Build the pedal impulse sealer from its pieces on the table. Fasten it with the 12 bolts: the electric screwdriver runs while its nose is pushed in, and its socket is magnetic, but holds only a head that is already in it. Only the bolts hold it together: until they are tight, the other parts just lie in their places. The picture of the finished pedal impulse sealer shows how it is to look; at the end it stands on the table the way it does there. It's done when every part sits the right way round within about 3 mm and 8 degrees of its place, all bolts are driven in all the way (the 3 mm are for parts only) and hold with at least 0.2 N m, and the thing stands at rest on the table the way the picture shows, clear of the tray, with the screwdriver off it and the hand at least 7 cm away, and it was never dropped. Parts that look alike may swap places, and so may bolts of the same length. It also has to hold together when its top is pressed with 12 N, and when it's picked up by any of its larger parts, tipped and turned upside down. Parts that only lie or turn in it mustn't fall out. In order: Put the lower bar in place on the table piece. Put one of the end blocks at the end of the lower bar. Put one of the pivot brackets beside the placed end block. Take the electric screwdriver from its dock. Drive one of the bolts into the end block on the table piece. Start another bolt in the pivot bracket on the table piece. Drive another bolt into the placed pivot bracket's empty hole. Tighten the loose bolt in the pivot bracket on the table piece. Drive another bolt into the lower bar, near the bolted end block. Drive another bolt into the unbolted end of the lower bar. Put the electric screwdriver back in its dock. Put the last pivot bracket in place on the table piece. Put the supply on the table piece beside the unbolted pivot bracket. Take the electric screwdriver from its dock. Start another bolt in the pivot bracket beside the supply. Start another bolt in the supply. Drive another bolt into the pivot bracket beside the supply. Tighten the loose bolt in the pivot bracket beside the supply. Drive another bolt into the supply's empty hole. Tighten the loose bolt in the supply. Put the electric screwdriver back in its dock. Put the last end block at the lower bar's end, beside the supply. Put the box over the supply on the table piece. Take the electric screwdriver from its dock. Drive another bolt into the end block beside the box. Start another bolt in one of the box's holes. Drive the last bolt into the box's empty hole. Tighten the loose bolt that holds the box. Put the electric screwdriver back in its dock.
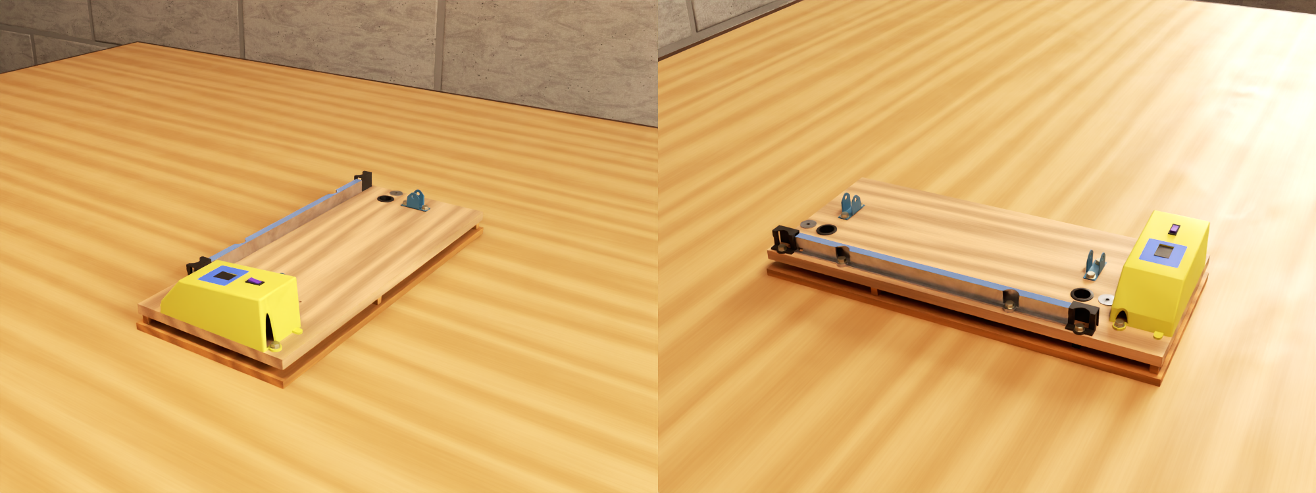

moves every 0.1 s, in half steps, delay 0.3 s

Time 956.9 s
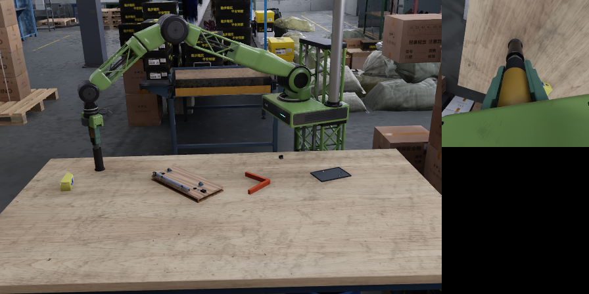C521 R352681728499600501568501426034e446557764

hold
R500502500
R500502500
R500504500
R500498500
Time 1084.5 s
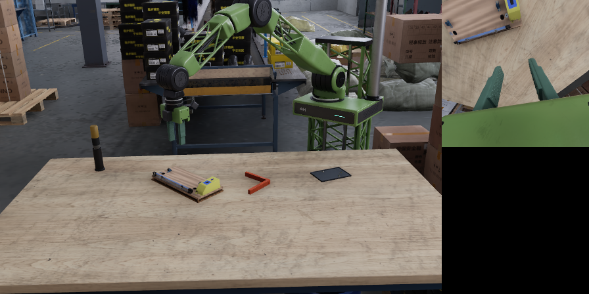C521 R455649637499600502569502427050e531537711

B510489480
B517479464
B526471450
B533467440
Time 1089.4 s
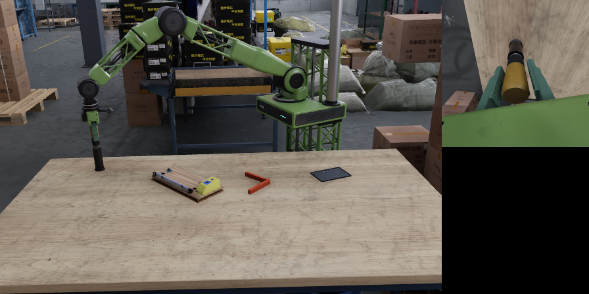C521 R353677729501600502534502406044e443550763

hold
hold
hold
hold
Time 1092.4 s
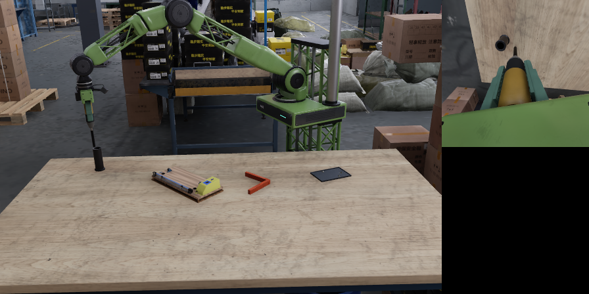C521 R354648714500600502534502406034e452540758

hold
R500498500
hold
hold
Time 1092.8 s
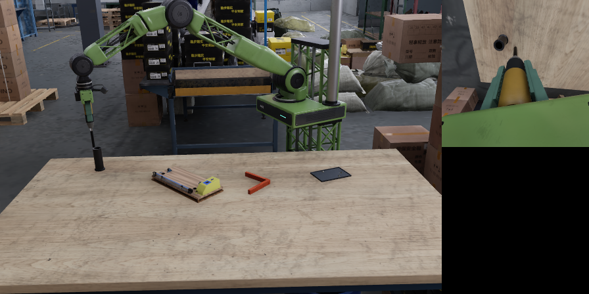C521 R354648714500600502534502406034e452540758

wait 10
R502494501
R508482503501498498500
R524478507504496498500
R552494516505492496500
R575512525508486491500
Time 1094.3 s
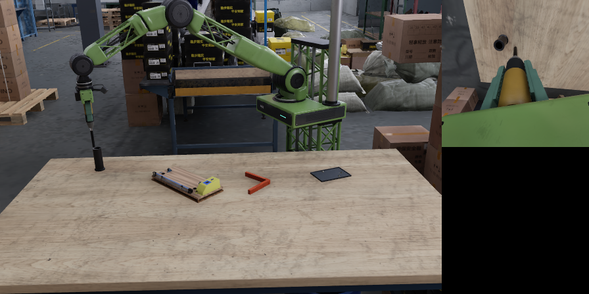C521 R355647714501600503534502406034e453539758

R581522526513478487500
R584526523518474484500
R585532524520472482500
R584532526518472484500
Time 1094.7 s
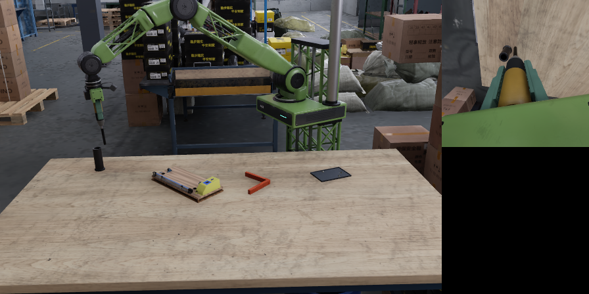C521 R369649719506599509544506411034e459531758

R585530529518472484500
R586528527520472482500
R585528529521474483500
R582528529520474485500
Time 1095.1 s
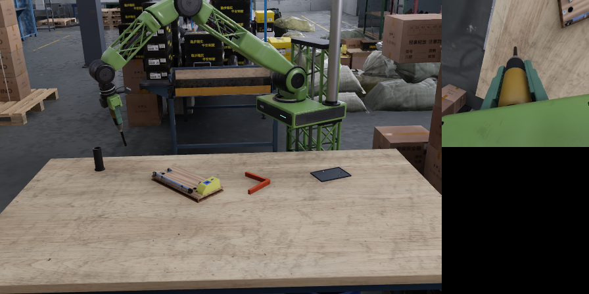C521 R388656725514596525563511423034e463528754

R581528526518472484500
R581528526520472482500
R580528528520472482500
R580526528518472484500
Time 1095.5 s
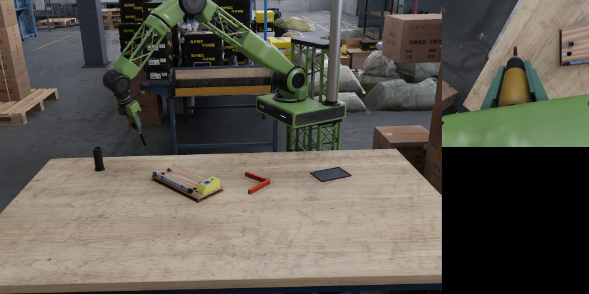C521 R408664732518588544581512442034e468526749

R580526528518472484500
R578526527518474484500
R575528525518476484500
R571526524516478487500
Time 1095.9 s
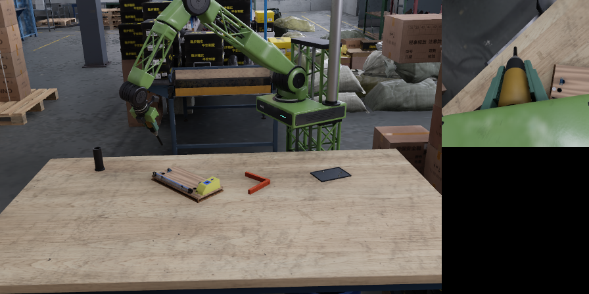C521 R426670738518579559592508462034e472526742

R563524521512482489500
R552518516508488491500
R538512511506492495500
R528508509
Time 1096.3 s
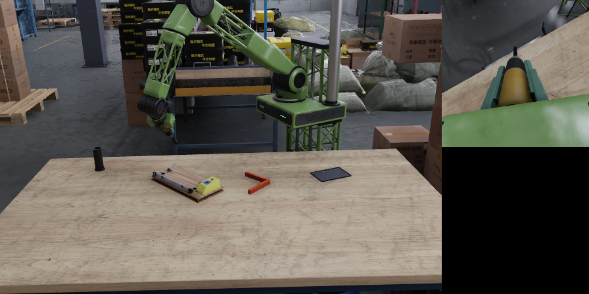C521 R440675743515571569597503476034e475528735

hold
R503498499
hold
hold
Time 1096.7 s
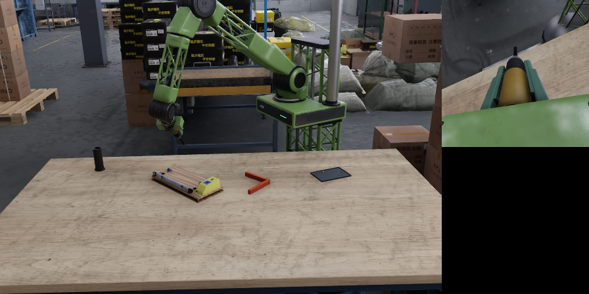C521 R446677745514569571598501480034e476529732

hold
B500500502
B501499506
B502499512
B503499518
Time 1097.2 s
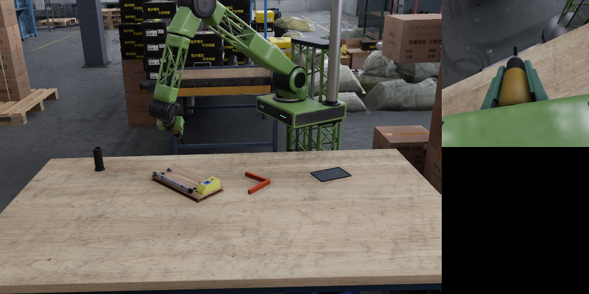C521 R446677745514569571598501480034e477529732

B503498524
B504497529
B505497535
B507497541
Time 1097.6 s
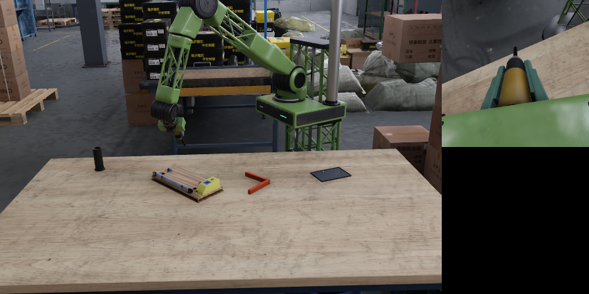C521 R449677737510569572599501485034e480529726

B508496546
R500500500 B508494550
B509493555
B510492560
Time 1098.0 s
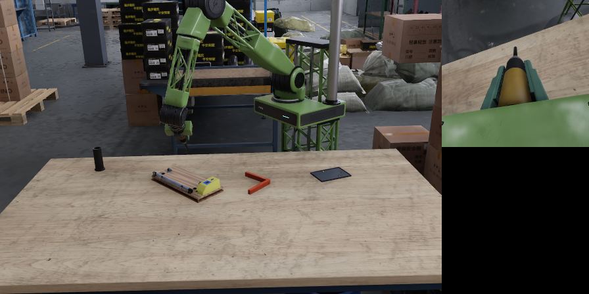C521 R456677722503569573600501495034e490529712

B510491564
B511490567
B511488571
B511486574
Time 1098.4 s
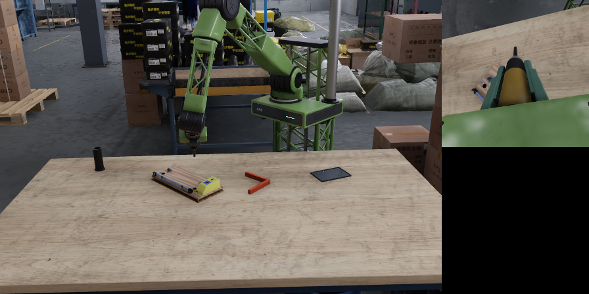C521 R474677696488569572599501515034e507529695

B512485577
B511484579
B510483581
B510482582
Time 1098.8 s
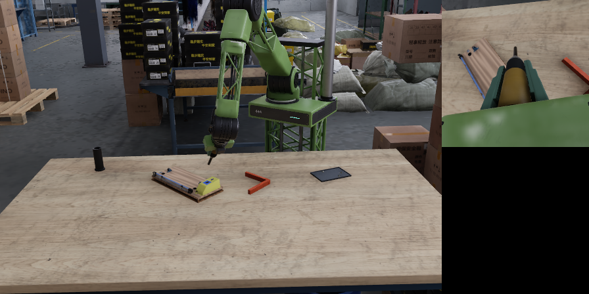C521 R498677673472569567593501537034e530529680

B509480583
B507479584
B506479584
B505479584
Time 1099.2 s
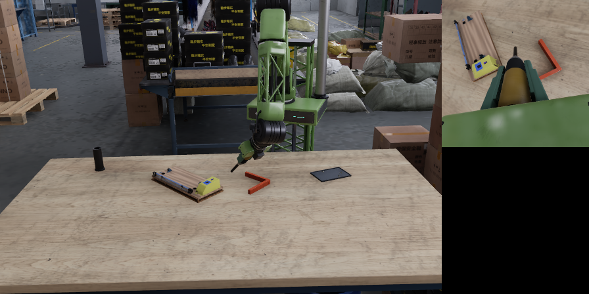C521 R525677658458569559582501557034e559529671

B503478583
B501479582
B500480580
B500481579
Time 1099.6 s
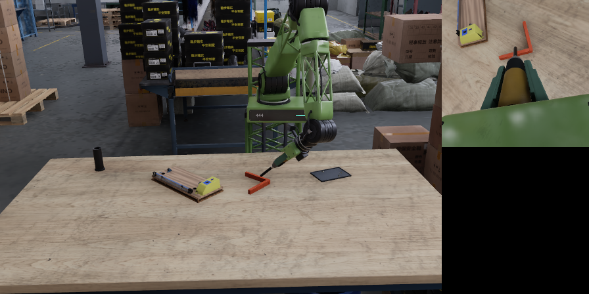C521 R560677651444569547565501576034e590529673

B498481577
B497483573
B497484570
B495486567
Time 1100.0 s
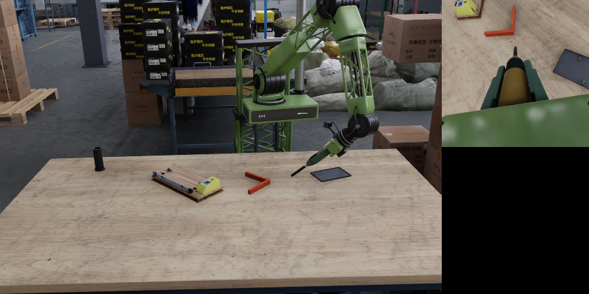C521 R598677657434569530542501591034e617529684

B495487563
B496488559
B495490555
B495492550
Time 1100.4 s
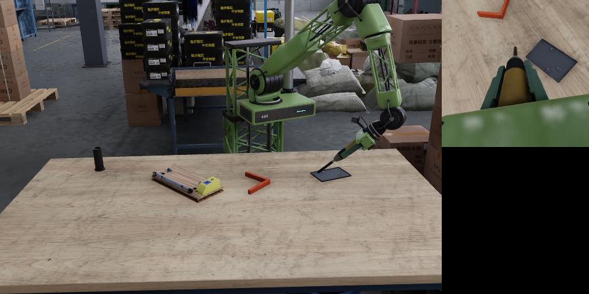C521 R622677668429569517524501597034e638529700

B496493545
B497494540
B497495534
B497496529
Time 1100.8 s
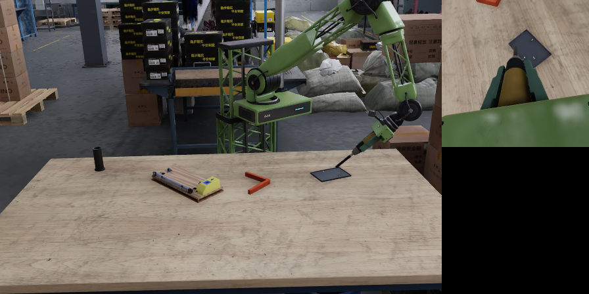C521 R642677682428569505508501600034e652529716

B497497523
B498498517
B499498511
B500499505
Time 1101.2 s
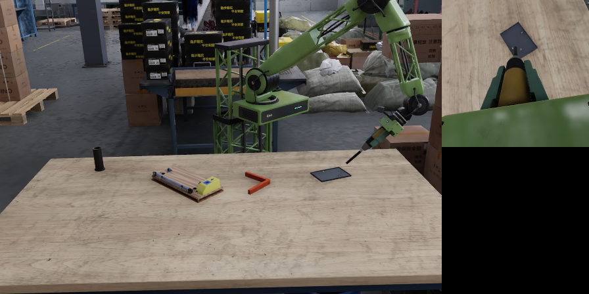C521 R654677694427569497497501600034e659529726

hold
hold
hold
hold
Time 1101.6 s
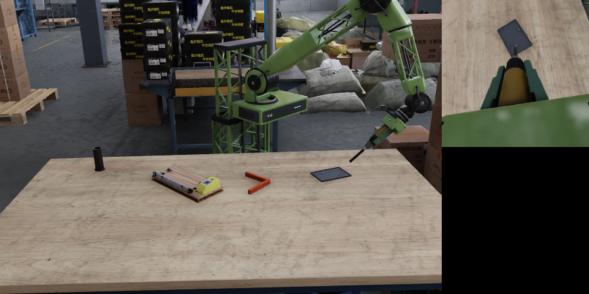C521 R656677696428569496495501600034e661529729

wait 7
R500502500
R497512501
R496522499
R496530499
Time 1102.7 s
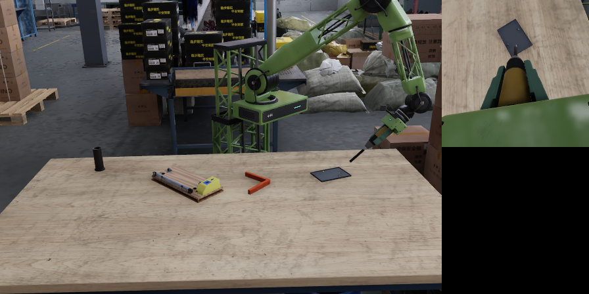C521 R656677696428569496495501600034e661529728

R496532499
R497526501
R498516499
R500506500
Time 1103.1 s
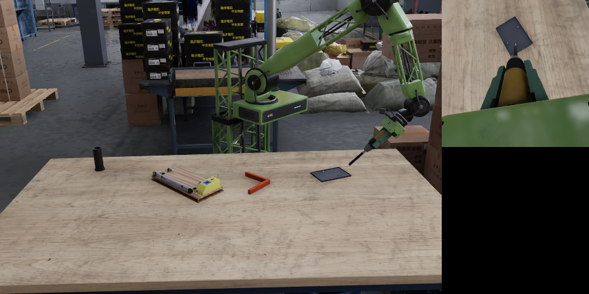C521 R655683696428569496495501600034e663533726

hold
hold
hold
hold
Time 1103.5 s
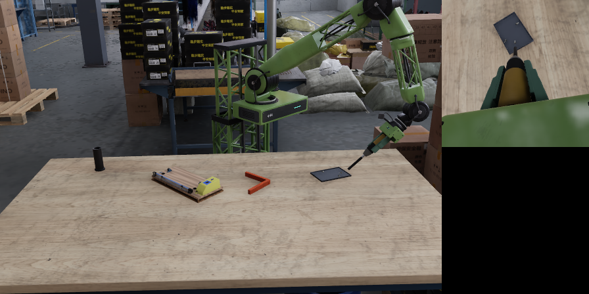C521 R655686696428569496495501600034e664535725

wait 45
R496500499
R488502499
R483502500500502500500
R480502501
R480504501
R483504500
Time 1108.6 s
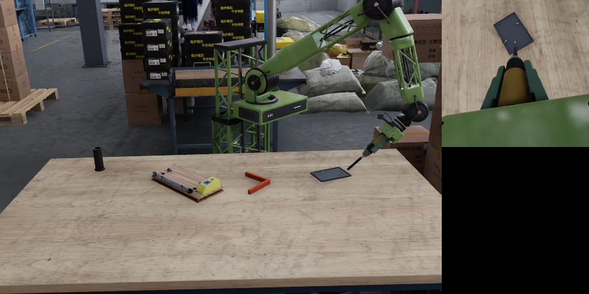C521 R653687696428569496495501600034e663535724

R487504498
R489504498
R493506500499500502500
R494504501
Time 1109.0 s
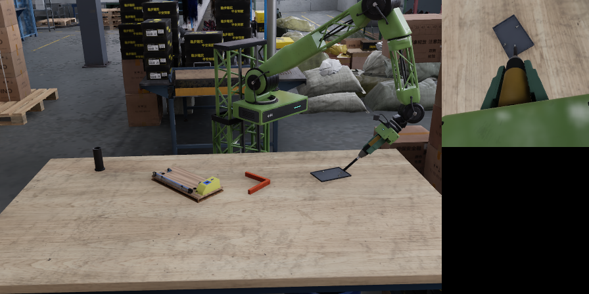C521 R649688696428569497496501600034e662535723

R497504501
R497504501
R497504501
R496504499
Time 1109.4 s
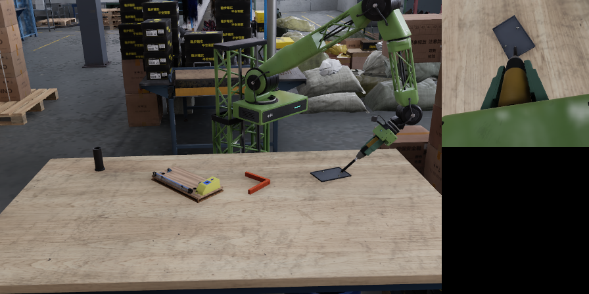C521 R647689696427569496496501600034e662536722

R496504499
R497504501
R500504500
hold
